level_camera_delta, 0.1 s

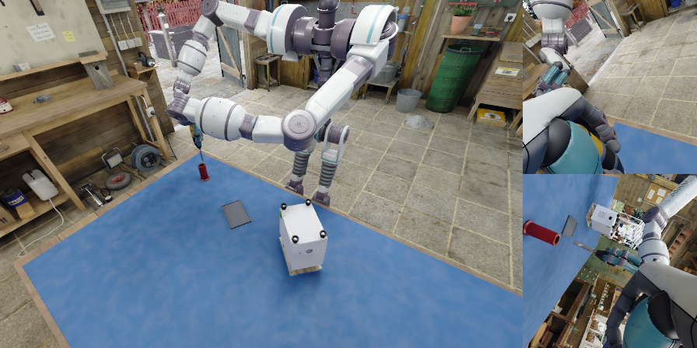R -509 543 1167, -55 19 -82, 82 -5 -56, 0, tips 25 50 133, 28 65 134, 9 55 81. L -325 589 983, 1 100 3, 25 3 -97, 25, tips 22 -34 153, 34 -76 154, 8 -83 154. Base. Camera 843, -3 64 77, 100 5 0

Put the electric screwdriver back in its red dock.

R481493512500506500501t500502499i500499500m500500500 L486516516500505500485t501469489i498509497m499522490 B500500500
